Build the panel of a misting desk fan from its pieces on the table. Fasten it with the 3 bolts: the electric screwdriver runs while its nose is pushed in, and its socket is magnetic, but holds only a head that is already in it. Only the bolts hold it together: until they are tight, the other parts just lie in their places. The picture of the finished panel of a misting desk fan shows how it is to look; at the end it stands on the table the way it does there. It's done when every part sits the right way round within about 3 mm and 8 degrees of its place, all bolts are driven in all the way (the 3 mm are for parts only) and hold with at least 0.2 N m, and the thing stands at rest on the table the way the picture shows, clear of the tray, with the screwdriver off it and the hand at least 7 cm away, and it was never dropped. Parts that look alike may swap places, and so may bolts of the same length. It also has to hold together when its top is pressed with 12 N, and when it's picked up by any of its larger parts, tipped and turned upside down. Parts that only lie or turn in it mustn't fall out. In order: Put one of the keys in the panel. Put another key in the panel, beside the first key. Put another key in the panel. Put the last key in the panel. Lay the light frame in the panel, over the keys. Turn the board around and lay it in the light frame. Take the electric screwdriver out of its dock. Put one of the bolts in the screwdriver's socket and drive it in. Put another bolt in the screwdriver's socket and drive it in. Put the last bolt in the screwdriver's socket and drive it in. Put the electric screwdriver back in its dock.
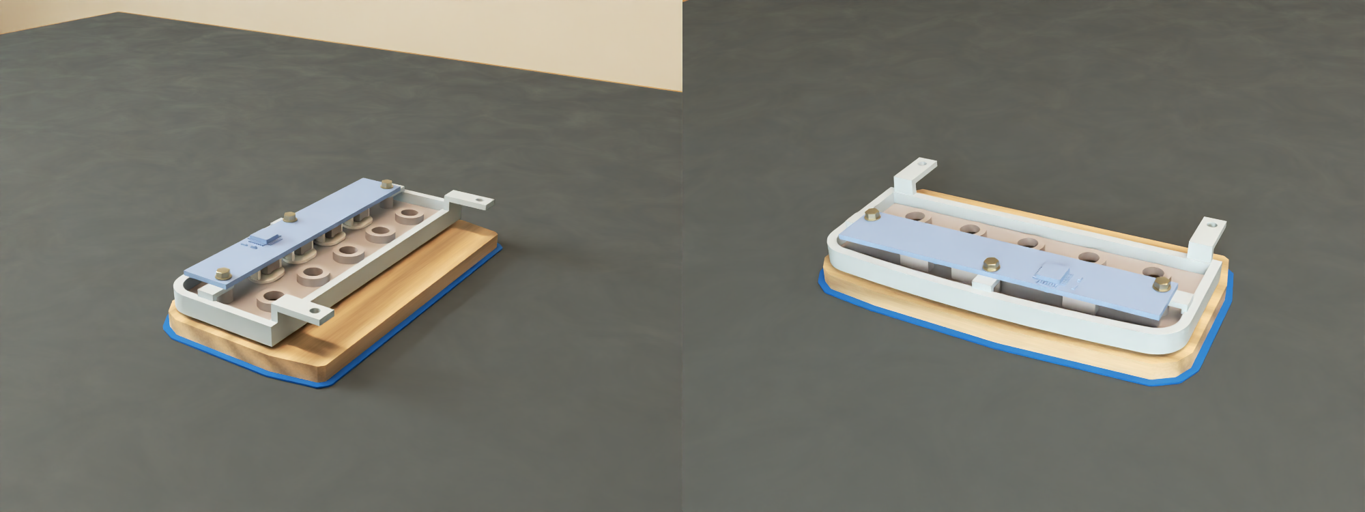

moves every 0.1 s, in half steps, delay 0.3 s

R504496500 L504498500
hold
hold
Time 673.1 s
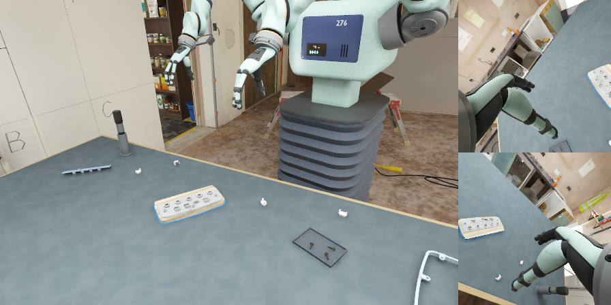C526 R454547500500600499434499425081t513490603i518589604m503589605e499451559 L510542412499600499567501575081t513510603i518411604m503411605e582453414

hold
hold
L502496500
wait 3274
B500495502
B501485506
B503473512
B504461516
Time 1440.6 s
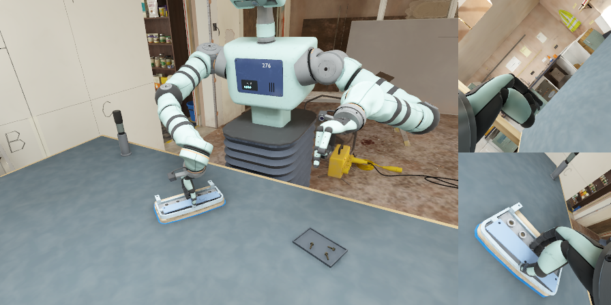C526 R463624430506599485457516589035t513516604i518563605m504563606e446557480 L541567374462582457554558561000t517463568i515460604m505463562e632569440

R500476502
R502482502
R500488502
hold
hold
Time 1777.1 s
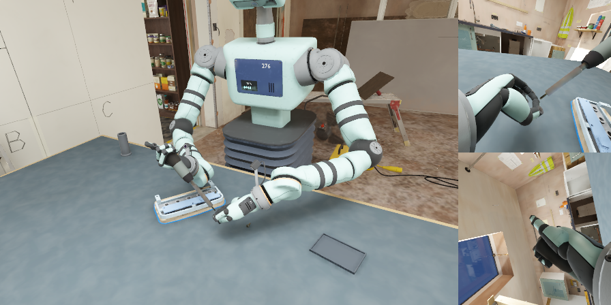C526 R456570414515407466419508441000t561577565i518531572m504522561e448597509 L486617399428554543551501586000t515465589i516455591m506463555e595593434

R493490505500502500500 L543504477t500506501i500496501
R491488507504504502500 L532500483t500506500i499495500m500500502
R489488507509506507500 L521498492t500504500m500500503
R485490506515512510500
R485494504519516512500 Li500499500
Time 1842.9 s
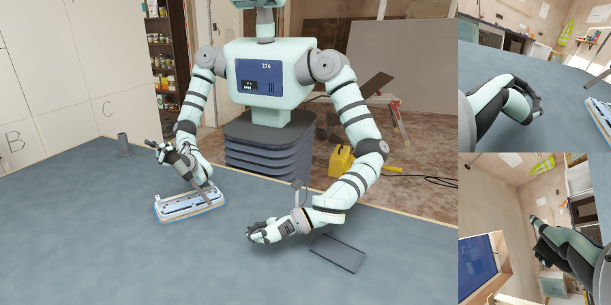C526 R456568414517408465420508441000t561577566i518531572m504522560e451599511 L506621386424543548553500585000t516465590i517455591m505463553e602594438

L457486525500518484500
L450486531500520482500e466468458
L448486531502518480500
L453486527500516482500
L461486524500516486500
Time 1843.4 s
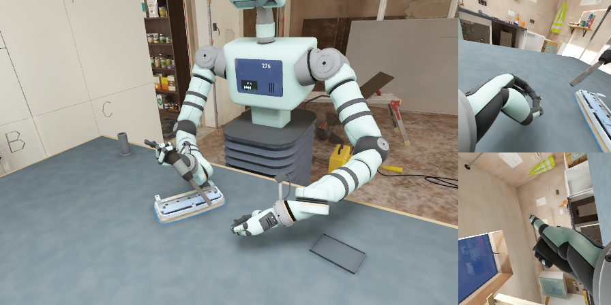C526 R456568414517408465420508441000t561577566i518531572m504522560e451599511 L497619392436551557563493577000t516465590i517455591m505463553e598590432

L470488521501512488500
L478490518501508492500
L487490513498504496500
L493492507498502498500
L498494504
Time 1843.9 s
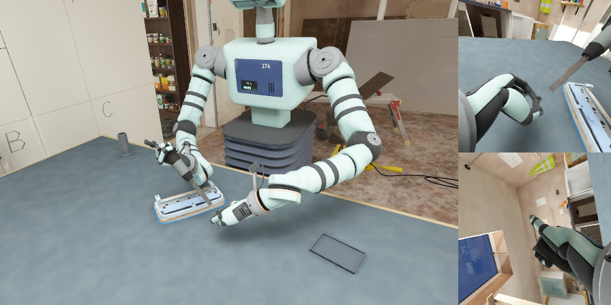C526 R456568414517408465420508441000t561577566i518531572m504522560e451599511 L486617398452558566571482568000t516465590i517455591m505463553e588583423

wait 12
Lt501496498
hold
hold
hold
hold
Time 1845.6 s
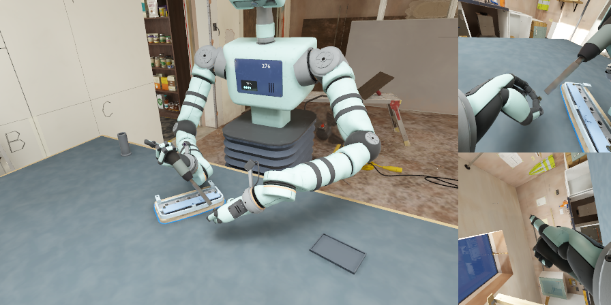C526 R456568414517408465420508441000t561577566i518531572m504522560e451599511 L485616399454559566572482567000t516465590i517455591m505463553e586582423

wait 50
L500496504
L498494504
L497492506502500498500
L495488508
L495486508502502498500
L495486508502504496500
L495488506502504496500
L495492506
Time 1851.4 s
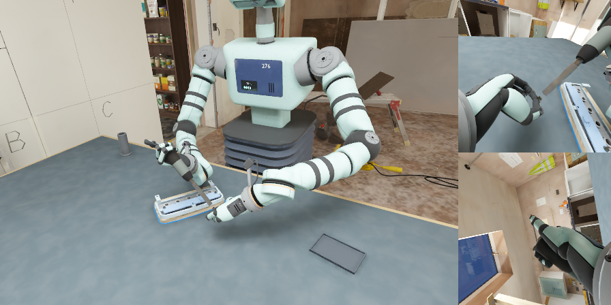C526 R456568414517408465420508441000t561577566i518531572m504522560e451599511 L484615400454559567572480567000t516465590i517455591m505463553e586581422

L495492506498498502500
L497492506496494504500
L500492504493492505500
L500494504494494503500
L500494504496496502500
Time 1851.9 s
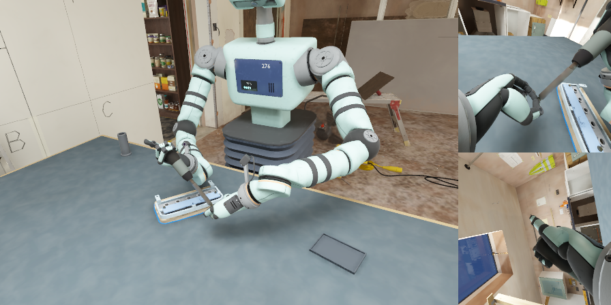C526 R456568414517408465420508441000t561577566i518531572m504522560e450599511 L483613401456559568573479565000t516465590i517455591m505463553e585580421

L498496504498498502500
L498496502
hold
L502496502
hold
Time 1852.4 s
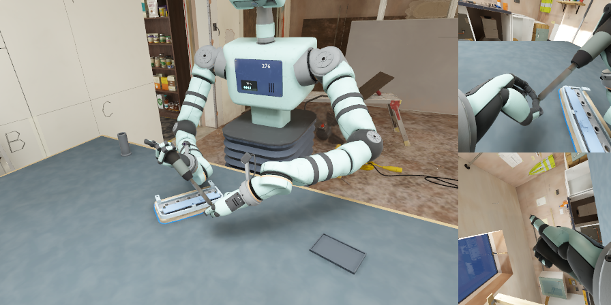C526 R456568414517408465420508441000t561577566i518531572m504522560e450599511 L483613401451560563570483570000t515465590i517455591m505463553e587581422

hold
Lt501497498i500504498
L502500502t501498499i500503498
L504504500502502498500
L508508497504504498500t500498499i500502499
L510508497504504498500m500500501
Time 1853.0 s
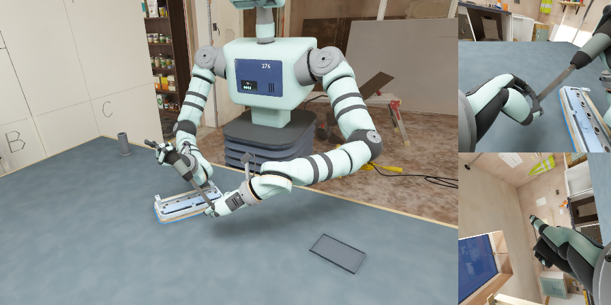C526 R456568414517408465420508441000t561577566i518531572m504522560e451599511 L483613401451560563570484570000t516465590i516455591m505463553e587580422

L508506497502504498500t499498499
L504502498m500500502
L502498502500500498500t499498499
Li500501500
L500496504500500500500m500500501
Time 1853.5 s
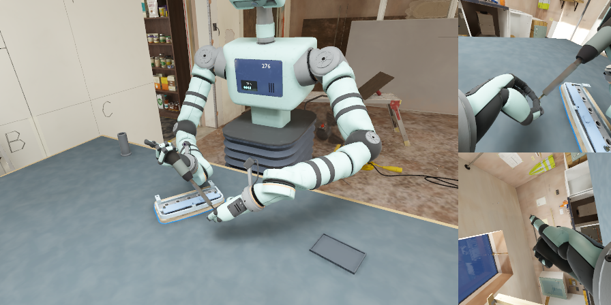C526 R456568414517408465420508441000t561577566i517531572m504522560e451599511 L485616400454559566572481567000t516465590i516456590m505463553e586581422

hold
hold
hold
hold
hold
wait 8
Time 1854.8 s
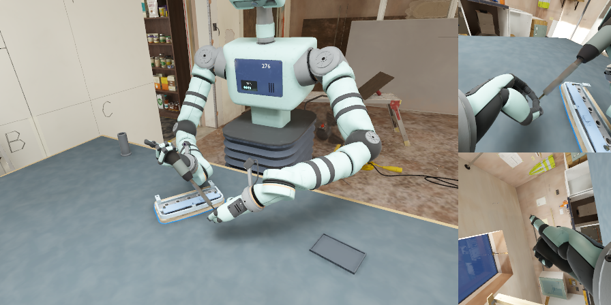C526 R456568414517408465420508441000t561577566i517531572m504521560e451599511 L485616400454559566572480567000t515465590i516456591m505463555e586581422

hold
hold
hold
hold
hold
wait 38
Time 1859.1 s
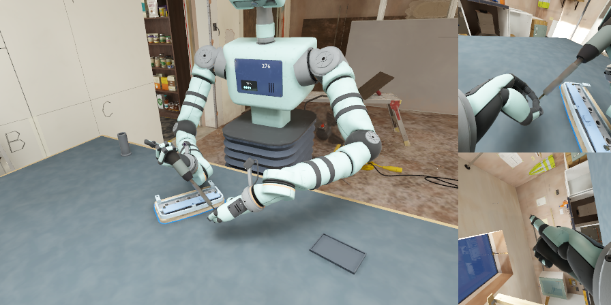C526 R456568414517408465420508441000t561577566i517531572m504521560e451599511 L485616400454559566572480567000t515465590i516456591m505463555e586581422

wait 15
L502498500
L506500499
L511502495m500500501
L520506484t499500500i500499500m500501502
R500494504 L529508473t499504501i499496501m500501504
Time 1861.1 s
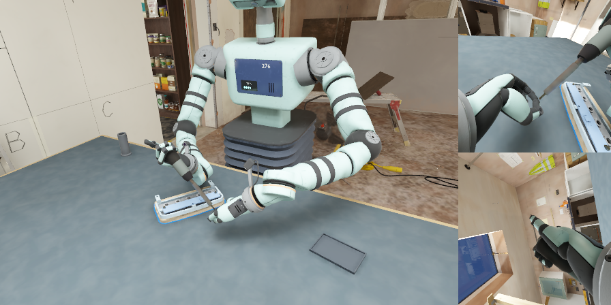C526 R456568414517408465420508441000t561577566i517531572m504521560e451599511 L485616399455559567572480567000t515465590i516456591m505463555e586581422

R498492504 L536506466t499508501i499493501m500500504
R495490506502502500500 L534504464t500505501i500496501m500500504
R497488508506504505500 L525500473t500506500i499495500m500499503
R499488510509506507500 L516496484m500500502
R503490510515510512500 Lm500500502
